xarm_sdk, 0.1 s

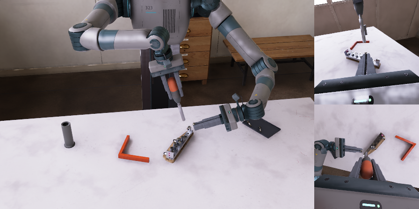R 632 52 251, -4 27 -96, 2 -96 -27, 35. L 628 145 80, 3 -95 -31, -100 -4 0, 4. Base. Camera 1829 -33 1032, -82 1 -57, 1 100 -1
right.set_servo_cartesian([631.9, 51.9, 250.7, -164.2, 1.8, 1.9])
right.set_gripper_position(230)
left.set_servo_cartesian([627.7, 144.7, 80.4, 179.3, -71.9, -87.3])
left.set_gripper_position(25)
base.move(0.0, 0.0, 0.0)

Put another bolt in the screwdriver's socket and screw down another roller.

right.set_servo_cartesian([632.1, 52.7, 250.4, -164.1, 1.8, 1.9])
right.set_gripper_position(168)
left.set_servo_cartesian([630.2, 113.2, 73.2, 180.1, -74.0, -88.3])
left.set_gripper_position(0)
base.move(-0.1, 0.0, 0.0)
